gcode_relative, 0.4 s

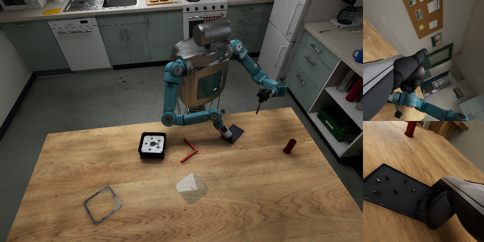R 460 -77 757, -8 19 -98, 99 10 -6, 0, tips 18 40 104, 19 54 106, 7 44 63. L 450 89 1095, -62 -71 33, -73 68 9, 0, tips 65 -96 79, 21 -31 71, 5 -31 61. Base. Camera 1046 -760 1902, -58 33 -75, 53 85 -3

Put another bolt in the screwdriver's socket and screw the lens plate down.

T1 G91 G1 X0.2 Y-0.2 Z1.0
T1 M100 (thumb) 0.0 1.3 0.4
T1 M100 (index) 0.1 -0.9 -0.4
T1 M100 (middle) 0.0 1.0 -0.4
